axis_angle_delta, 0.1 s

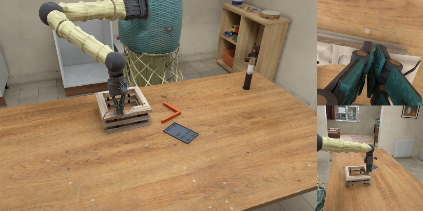R 697 -538 127, 5 -1 -100, -23 -97 0, 5. Base. Camera 1704 -863 816, -74 39 -54, 46 89 1

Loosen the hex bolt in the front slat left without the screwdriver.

position: 0.0 -0.1 -0.1; rotation: -0.13 -0.39 -0.91 1.6; gripper: 0.0
base: 0.0 0.0 0.0
